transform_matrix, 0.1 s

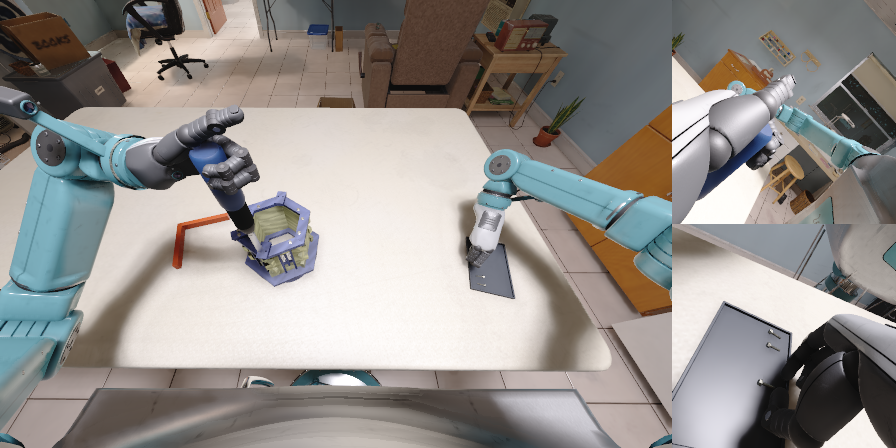R 427 -350 11, -8 -13 -99, -86 51 0, 4, tips 17 33 106, 18 61 108, 6 43 74. L 320 111 353, -77 -64 0, -64 77 2, 0, tips 66 -94 80, 22 -49 82, 5 -47 81. Base. Head 0 55. Camera 168 0 523, 57 0 -82, 0 -100 0
right matrix: -0.504 -0.860 -0.082 0.427 -0.849 0.511 -0.134 -0.350 0.157 0.002 -0.988 0.011; gripper: 0.004; thumb: 0.017 0.033 0.106; index: 0.018 0.061 0.108; middle: 0.006 0.043 0.074
left matrix: 0.013 -0.637 -0.770 0.320 -0.015 0.770 -0.637 0.111 1.000 0.020 0.000 0.353; gripper: 0.000; thumb: 0.066 -0.094 0.080; index: 0.022 -0.049 0.082; middle: 0.005 -0.047 0.081
base: 0.000 0.000 0.000
head: 0.002 0.961

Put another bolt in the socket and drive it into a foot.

right matrix: -0.504 -0.860 -0.082 0.427 -0.849 0.511 -0.134 -0.350 0.157 0.002 -0.988 0.010; middle: 0.006 0.044 0.074
left matrix: 0.143 -0.626 -0.766 0.344 -0.075 0.765 -0.639 0.098 0.987 0.149 0.062 0.355; thumb: 0.064 -0.096 0.080; index: 0.022 -0.048 0.077; middle: 0.005 -0.046 0.075
